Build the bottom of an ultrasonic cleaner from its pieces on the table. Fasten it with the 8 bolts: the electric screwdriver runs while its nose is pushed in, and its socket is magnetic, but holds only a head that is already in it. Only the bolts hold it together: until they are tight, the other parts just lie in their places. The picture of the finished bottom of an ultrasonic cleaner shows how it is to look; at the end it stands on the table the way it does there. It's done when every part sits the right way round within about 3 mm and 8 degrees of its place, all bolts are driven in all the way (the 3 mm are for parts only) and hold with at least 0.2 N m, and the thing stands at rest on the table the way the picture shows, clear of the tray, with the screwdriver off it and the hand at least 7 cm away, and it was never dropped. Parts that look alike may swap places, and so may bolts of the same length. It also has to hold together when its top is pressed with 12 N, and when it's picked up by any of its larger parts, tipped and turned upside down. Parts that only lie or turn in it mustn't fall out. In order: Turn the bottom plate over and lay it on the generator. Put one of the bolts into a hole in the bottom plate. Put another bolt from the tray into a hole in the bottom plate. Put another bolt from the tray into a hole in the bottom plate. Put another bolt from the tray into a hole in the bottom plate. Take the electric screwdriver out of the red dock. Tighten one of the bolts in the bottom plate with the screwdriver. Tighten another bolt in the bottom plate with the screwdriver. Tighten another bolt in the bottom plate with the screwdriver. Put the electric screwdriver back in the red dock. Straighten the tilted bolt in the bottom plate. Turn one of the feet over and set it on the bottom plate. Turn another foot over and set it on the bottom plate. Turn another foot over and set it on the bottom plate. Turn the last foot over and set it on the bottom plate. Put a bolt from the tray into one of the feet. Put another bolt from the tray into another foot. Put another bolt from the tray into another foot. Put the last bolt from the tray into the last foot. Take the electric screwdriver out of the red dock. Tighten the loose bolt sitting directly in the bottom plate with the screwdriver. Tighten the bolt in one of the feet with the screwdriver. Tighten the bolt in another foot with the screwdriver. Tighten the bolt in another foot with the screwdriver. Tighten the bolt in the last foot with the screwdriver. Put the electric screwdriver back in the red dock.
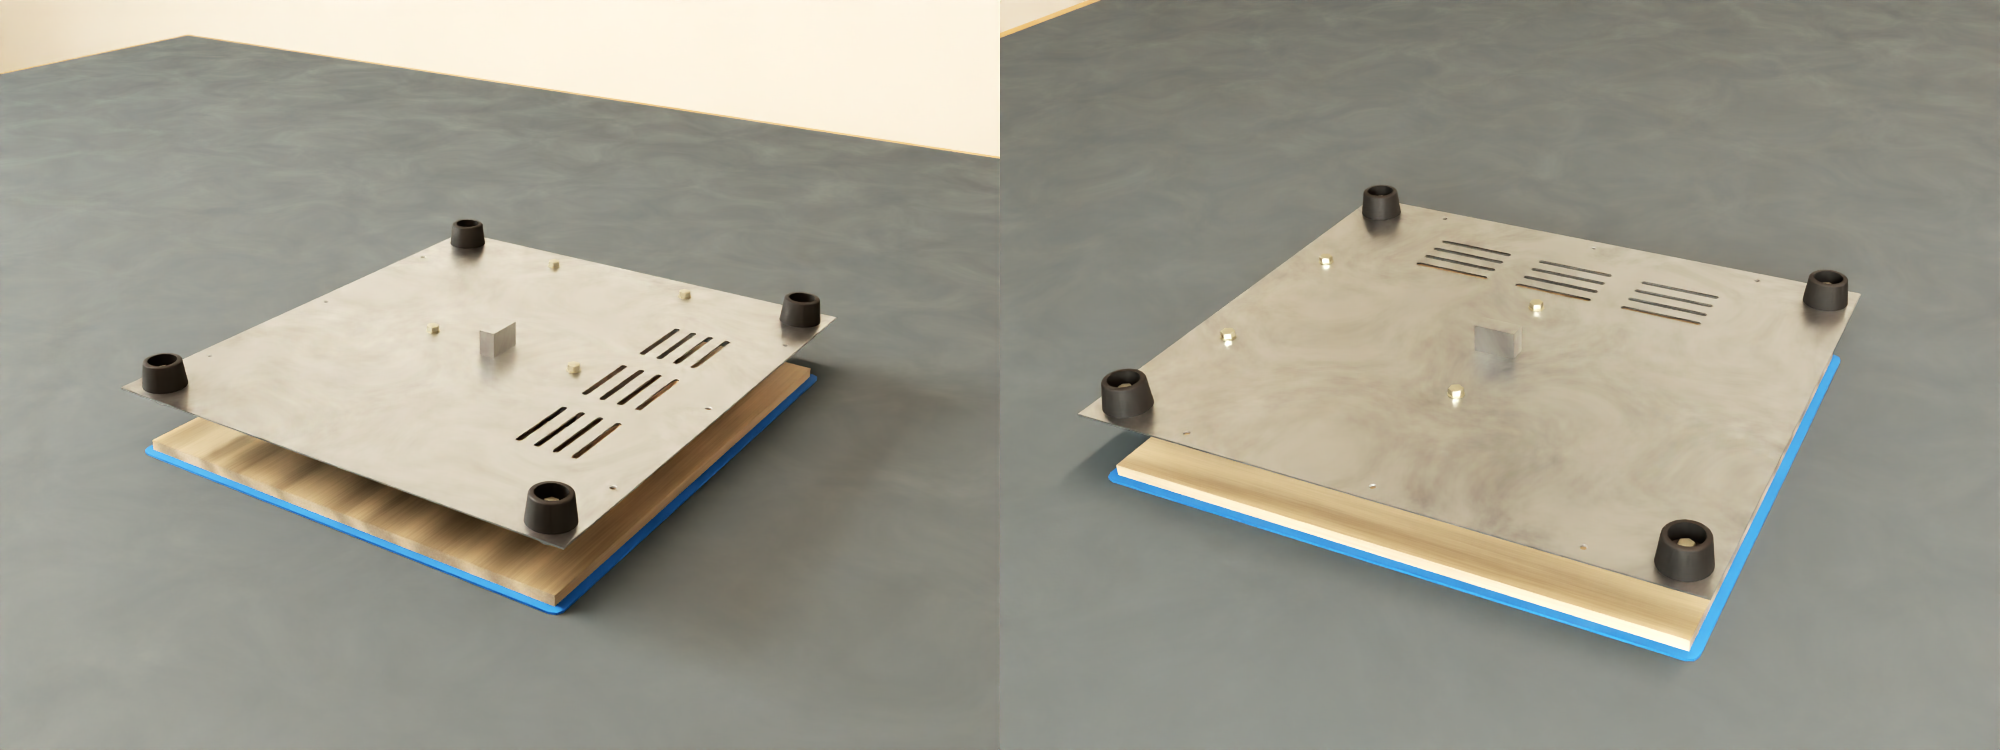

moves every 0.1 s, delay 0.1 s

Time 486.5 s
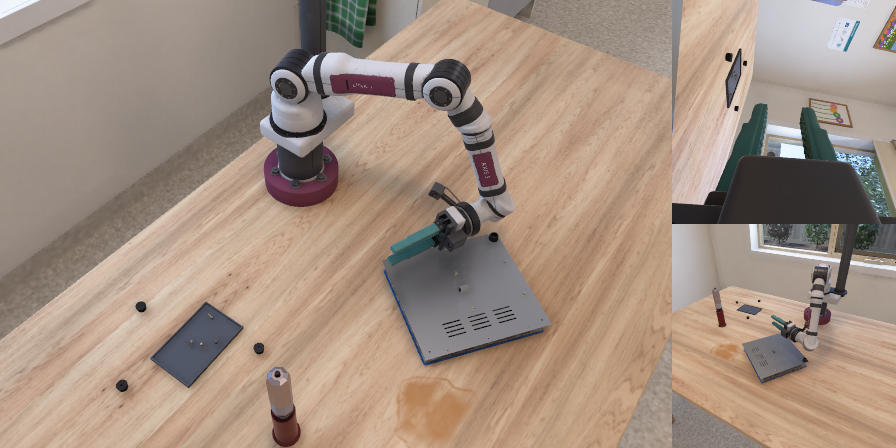C550 R525712412411503454499400496029

R470502487482517487500
R471503487481517487500
R471505486481517488500
R471506485481517488500
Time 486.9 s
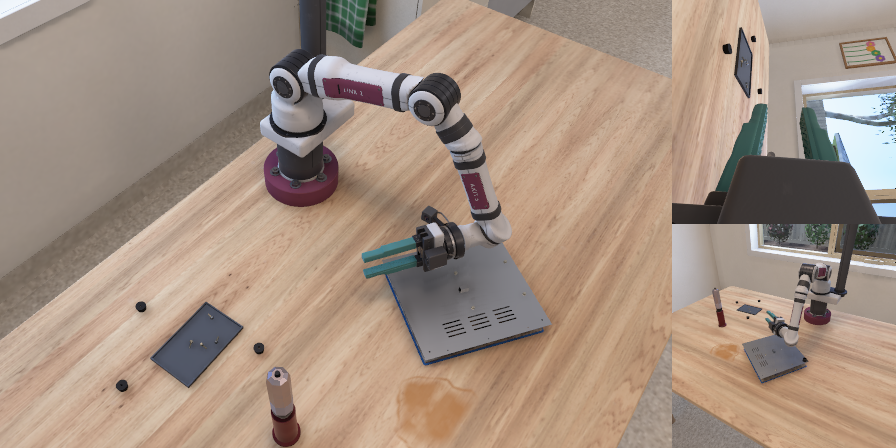C550 R514713407404509472484404521029

R471507485481517488500
R472508485480517489500
R472508485480517490500
R472509486480517491500
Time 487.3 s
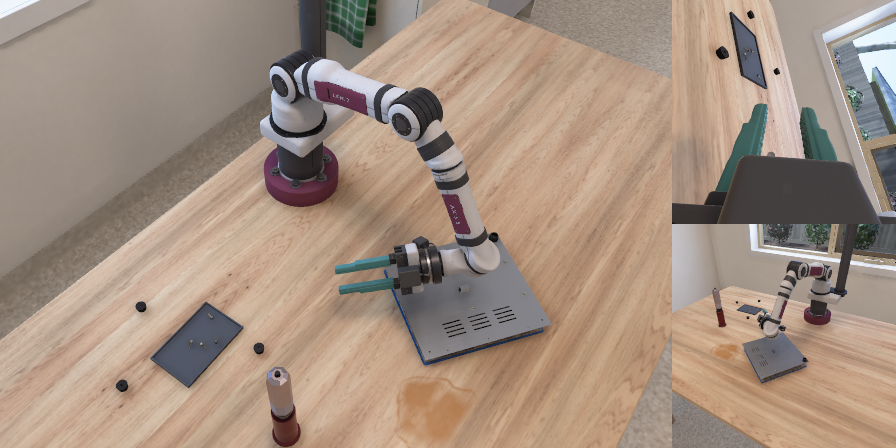C550 R501717400402522495479419556029

R473509486480517491500
R474509486479517491500
R474510485479517492500
R475510486479517493500
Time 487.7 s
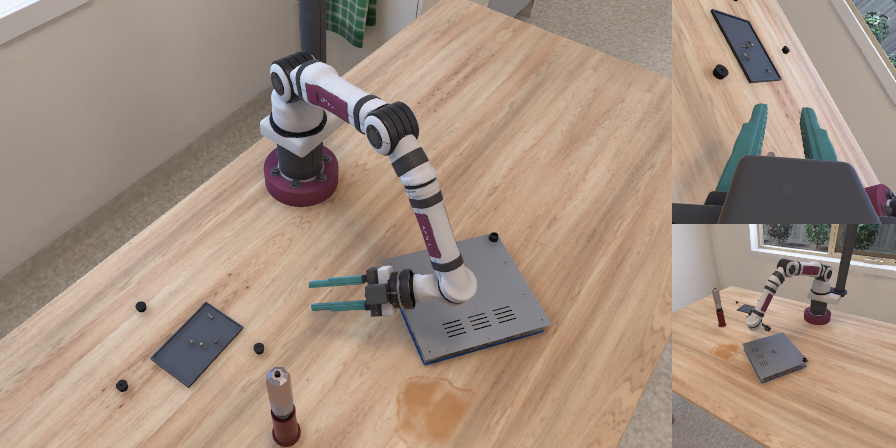C550 R491720395406533510487439578029

R475510486479518493500
R475511486479518494500
R475513485479518495500
R476514484479518495500
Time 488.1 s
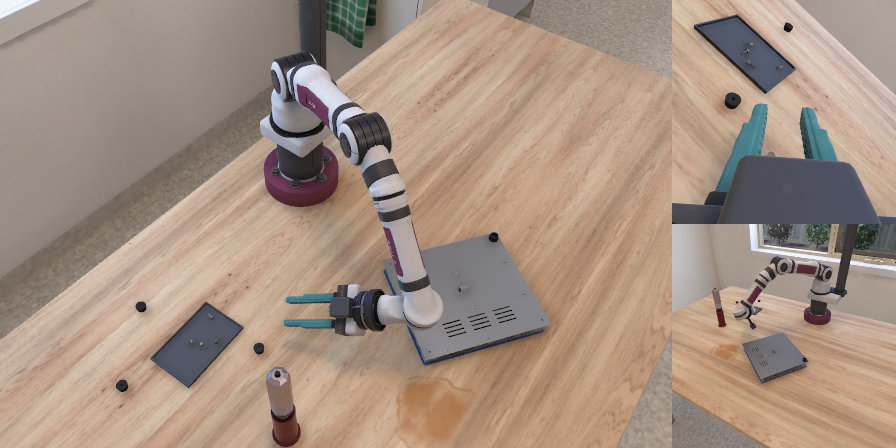C550 R481725389414546522506466594029

R477514484479517496500
R478514485481516497500
R483515488484513498500
R489517493490508498500
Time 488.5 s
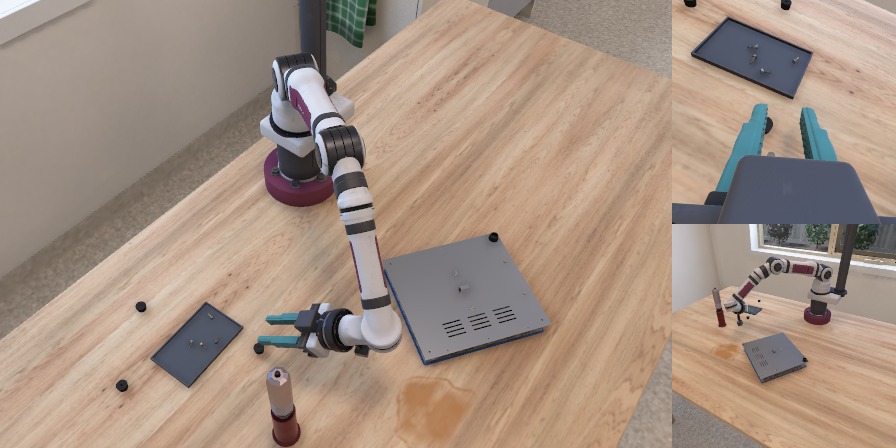C550 R471731382423558529530492595029

R495515497495503499500
R499509499
hold
hold
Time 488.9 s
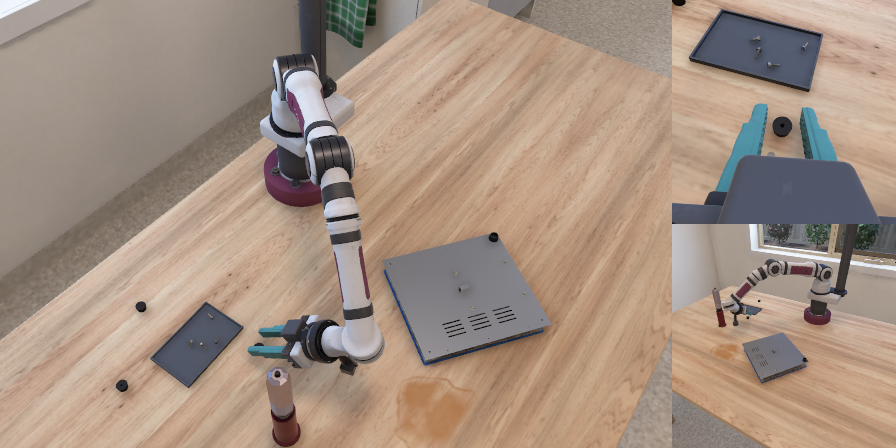C550 R468736380427561529537501593029

hold
hold
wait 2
R500501500
R499505500
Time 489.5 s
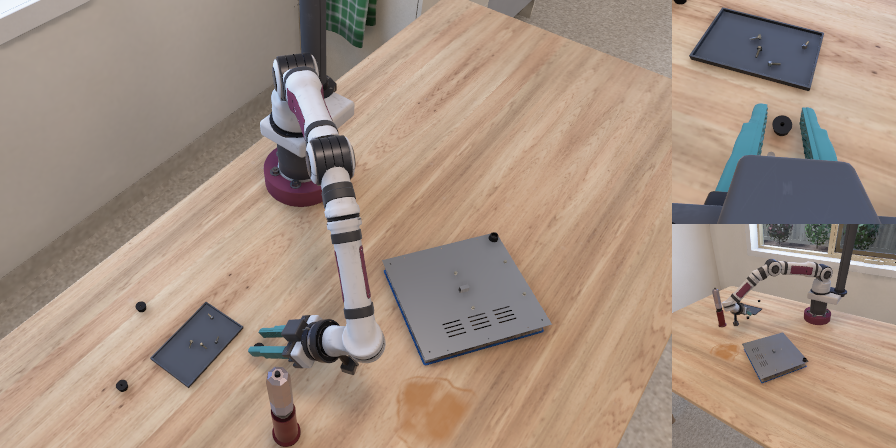C550 R468737380426561528537501593029

R499508500
R500509500
R500508500
R500508500
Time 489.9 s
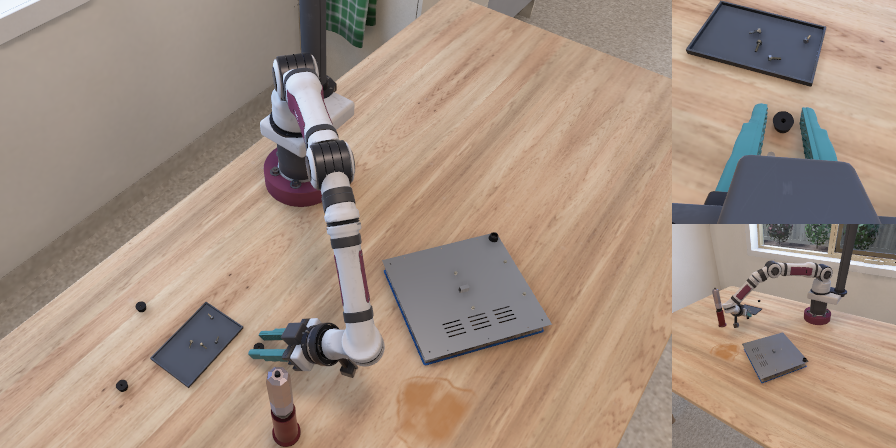C550 R468740380426561529537501593029

R500506500
hold
hold
R500500500500500500471
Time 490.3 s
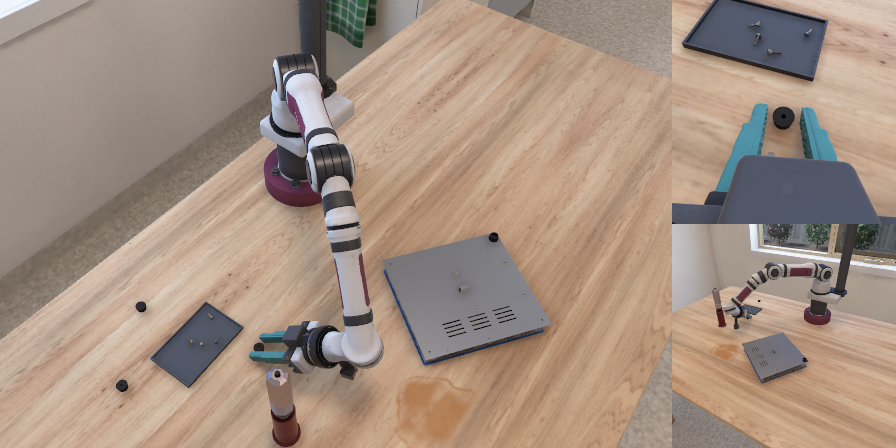C550 R468742381426561529537501593029

hold
hold
hold
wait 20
R500499500500500499500
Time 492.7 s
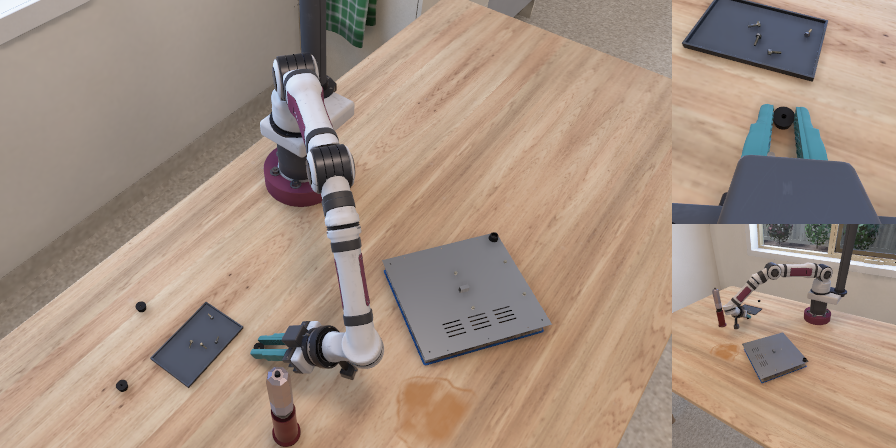C550 R468742381426561529537501593018

R501492500500500497500
R502487500501500494500
R504489500502499487500
R507495499502497479500
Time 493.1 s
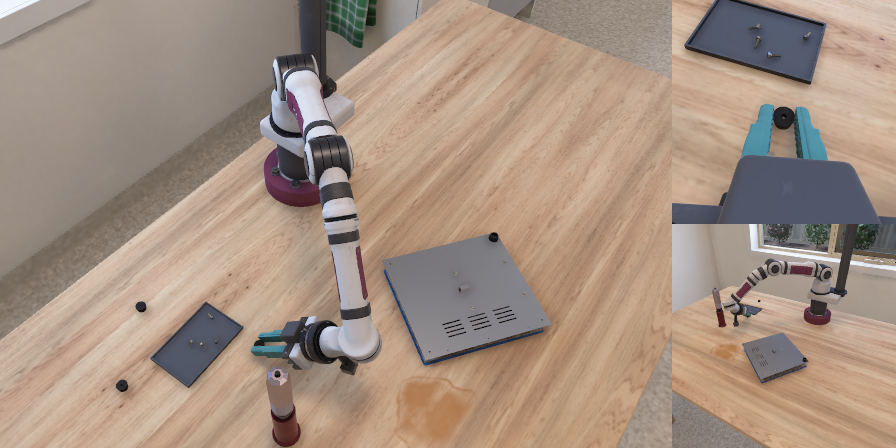C550 R469738380430566529536498593018

R510500499501496474500
R512501499499496472500
R514501499499496471500
R515501499498496471500
